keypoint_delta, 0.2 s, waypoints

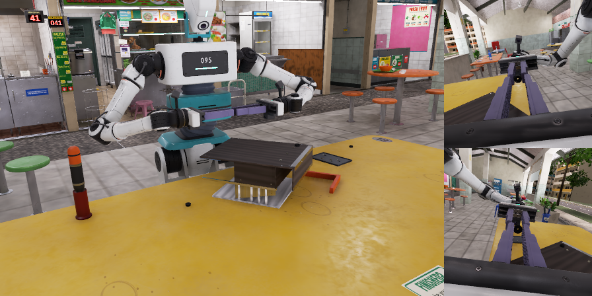R 16 253 1295, 91 0 41, 41 0 -91, 17. L 47 253 1310, -91 0 -42, -42 0 91, 27. Base. Camera 500, -1 29 96, 100 4 0

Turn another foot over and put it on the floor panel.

R500500500502500496498500504 L495500497499500499499500499
